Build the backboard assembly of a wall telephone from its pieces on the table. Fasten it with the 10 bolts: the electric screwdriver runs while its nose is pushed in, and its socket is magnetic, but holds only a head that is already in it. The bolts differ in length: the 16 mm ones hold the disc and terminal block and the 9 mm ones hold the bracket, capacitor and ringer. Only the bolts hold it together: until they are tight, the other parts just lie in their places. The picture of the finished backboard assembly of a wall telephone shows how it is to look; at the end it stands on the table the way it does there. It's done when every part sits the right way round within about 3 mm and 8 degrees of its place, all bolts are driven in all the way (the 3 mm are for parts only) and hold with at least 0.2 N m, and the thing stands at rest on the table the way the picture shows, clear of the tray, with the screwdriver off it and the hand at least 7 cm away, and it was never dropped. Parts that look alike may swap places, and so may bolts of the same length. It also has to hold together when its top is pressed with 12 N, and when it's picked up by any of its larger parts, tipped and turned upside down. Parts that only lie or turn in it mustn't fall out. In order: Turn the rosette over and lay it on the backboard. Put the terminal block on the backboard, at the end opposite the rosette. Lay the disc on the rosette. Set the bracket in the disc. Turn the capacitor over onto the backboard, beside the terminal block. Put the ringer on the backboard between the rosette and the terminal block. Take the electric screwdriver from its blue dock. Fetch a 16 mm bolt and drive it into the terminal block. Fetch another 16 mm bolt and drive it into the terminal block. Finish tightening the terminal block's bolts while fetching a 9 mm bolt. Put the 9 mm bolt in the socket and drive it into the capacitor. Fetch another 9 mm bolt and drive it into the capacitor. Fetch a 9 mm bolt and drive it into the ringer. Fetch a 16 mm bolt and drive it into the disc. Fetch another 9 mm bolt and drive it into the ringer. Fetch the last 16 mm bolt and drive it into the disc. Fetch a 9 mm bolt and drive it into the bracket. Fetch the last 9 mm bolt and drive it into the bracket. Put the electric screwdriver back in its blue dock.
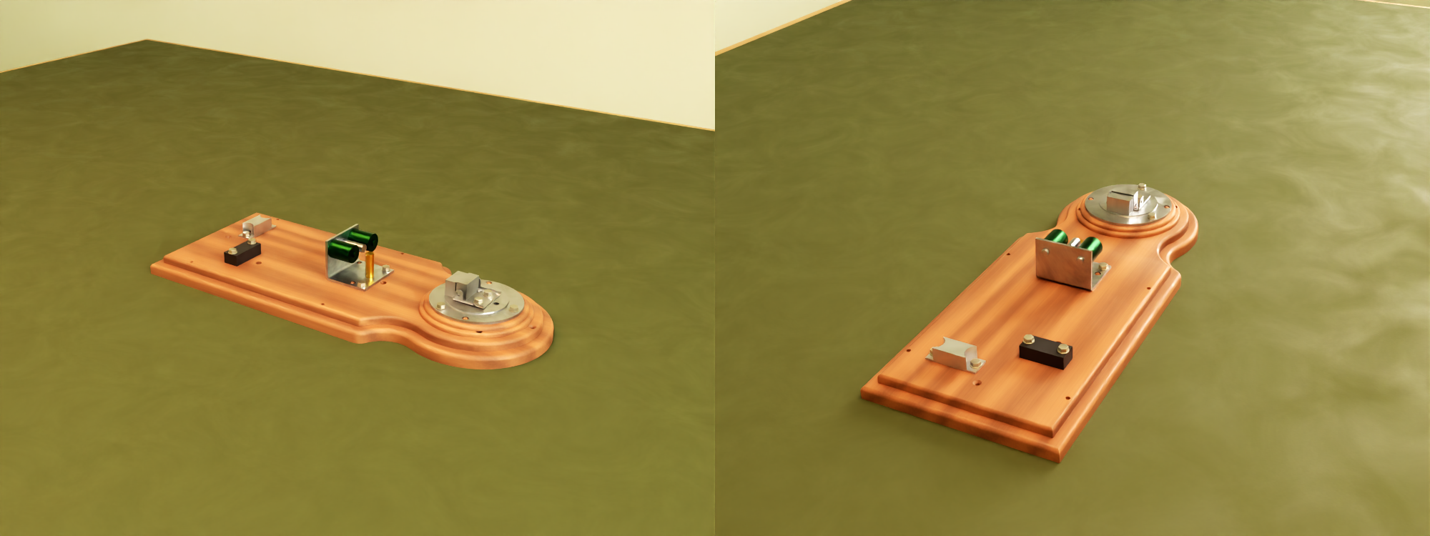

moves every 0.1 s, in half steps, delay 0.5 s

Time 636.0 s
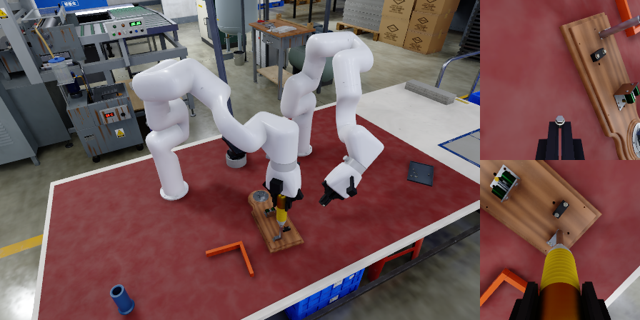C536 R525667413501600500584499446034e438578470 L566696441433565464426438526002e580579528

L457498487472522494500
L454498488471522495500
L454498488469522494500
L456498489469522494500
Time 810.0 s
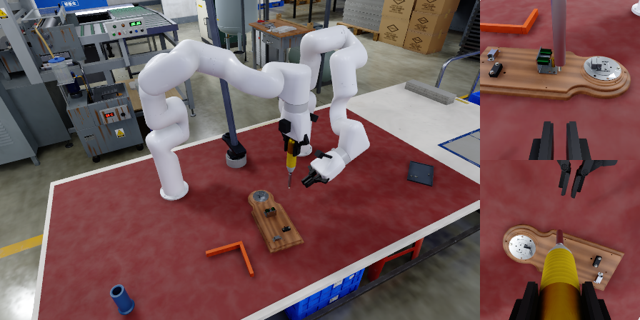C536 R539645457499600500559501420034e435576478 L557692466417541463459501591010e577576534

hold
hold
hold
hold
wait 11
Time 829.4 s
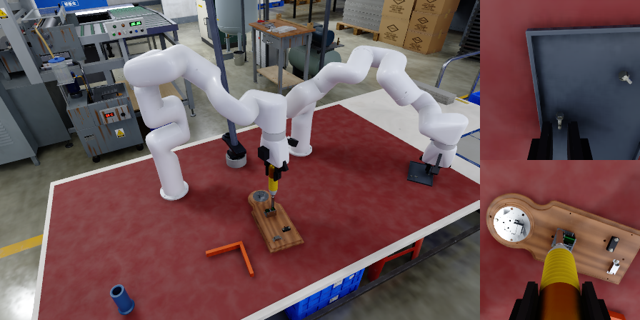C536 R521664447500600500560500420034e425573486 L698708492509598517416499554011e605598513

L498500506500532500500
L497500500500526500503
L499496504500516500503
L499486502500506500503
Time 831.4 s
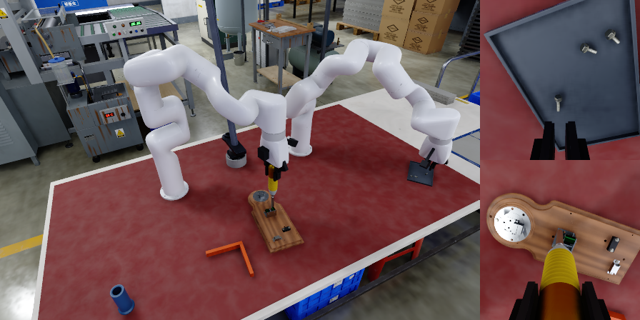C536 R521664447500600500560500420034e425573486 L697703495517597515435500576008e604591523

hold
hold
hold
hold
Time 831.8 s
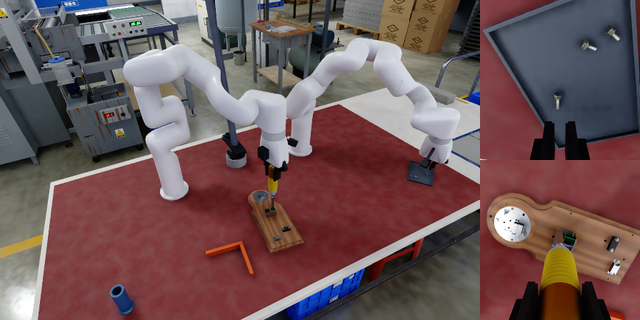C536 R521664447500600500560500420034e425573486 L698703495517597515435500576008e604591523

hold
hold
R500498497
R498498496501500498500
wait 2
R502500501
R500502500
R500504500
R500504500
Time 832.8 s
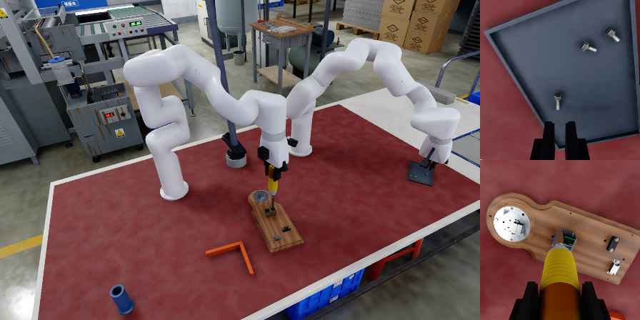C536 R521664446501600500560500420034e425573486 L697703495517597514435500576008e604591523

R500504500
R499504502
hold
hold
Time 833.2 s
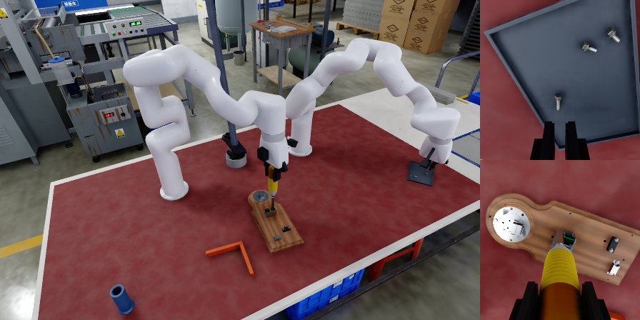C536 R521664446501600500560500420034e425573486 L697703495517597514435500576008e604591523

hold
hold
hold
hold
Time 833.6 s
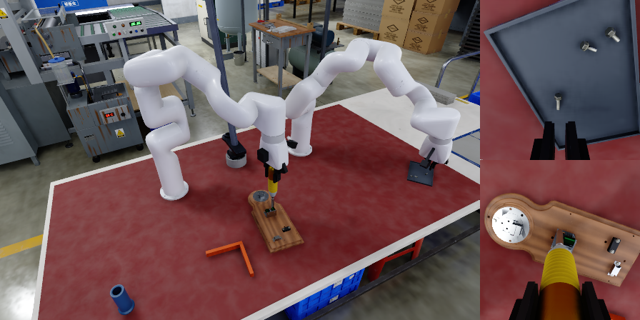C536 R521665446501600500560500420034e425573485 L697703495517597514435500576008e604591523

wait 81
L500502500501500498500
L500508500505500494500
L500516497507500490500
L500518497509500492500
L501516498508500493500
L501516498504500495500
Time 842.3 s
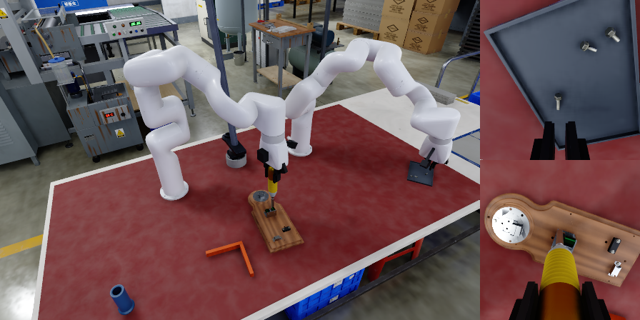C536 R521665446501600500560500420034e425573485 L697703495518597515435500576008e604591523

L498514499
hold
L500502500
hold
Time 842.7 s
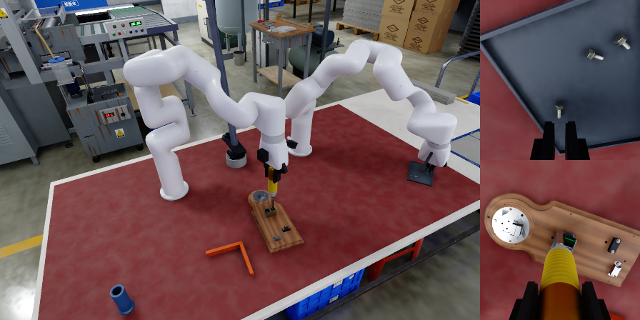C536 R521665447501600500560500420034e425573485 L698706494523595520435500576008e603592519

hold
Le505498506
hold
hold
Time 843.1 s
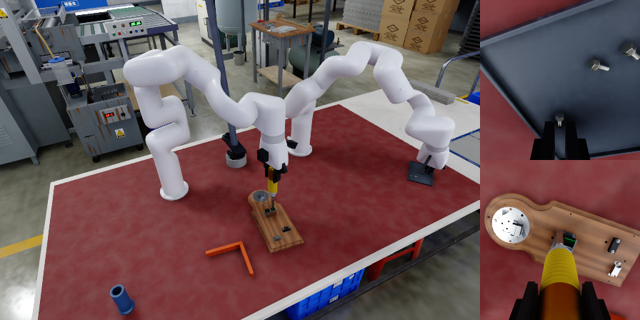C536 R521665446501600500560500420034e425573485 L697708494524595520435500576008e604593519

hold
hold
hold
hold
hold
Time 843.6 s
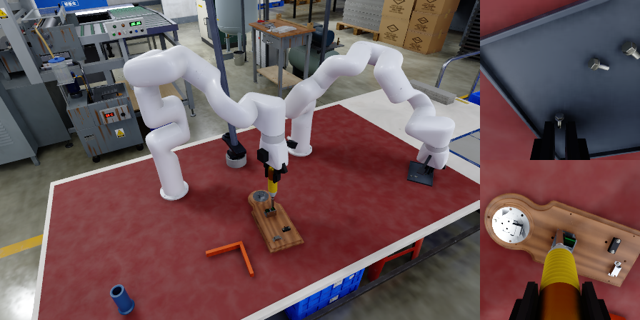C536 R521665446501600500560500420034e425573485 L697708494524595520435500576008e604593519

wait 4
L500504500
L500508500
hold
L500502500500500500495
hold
hold
L500502500500500500494
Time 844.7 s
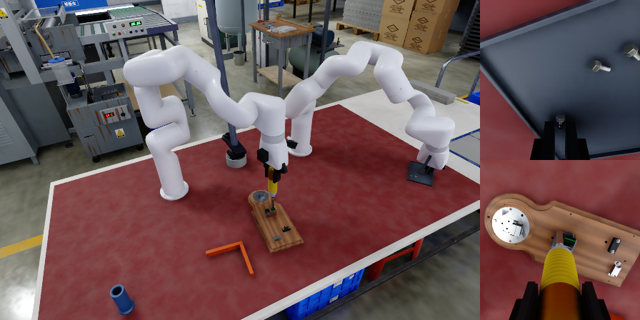C536 R521665447501600500560500420034e425573485 L697709494524595520435500576008e605593519

L500496500
hold
L500500500
L500494500
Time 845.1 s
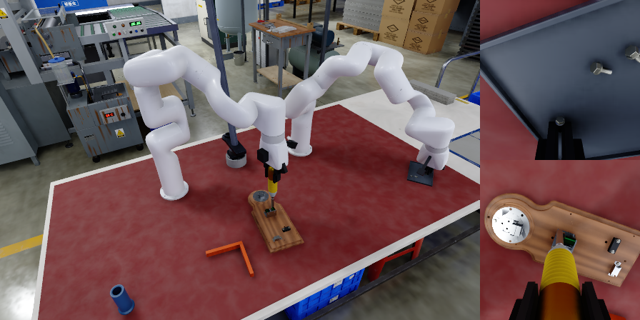C536 R521665447501600500560500420034e425573485 L697709494524595520435500576002e605593519

L500482500
L501474498
L500480500
L500488500
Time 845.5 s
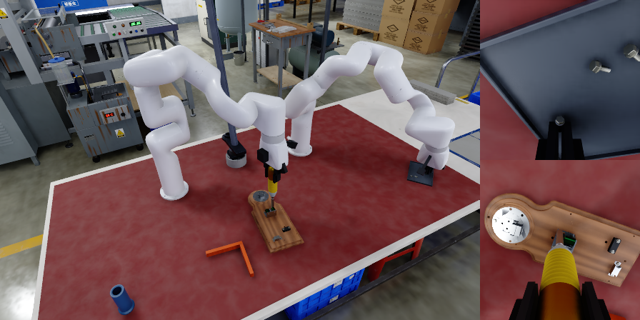C536 R521665446501600500560500420034e425573485 L697709494524595520435500576002e604593519

hold
hold
hold
Le511498518
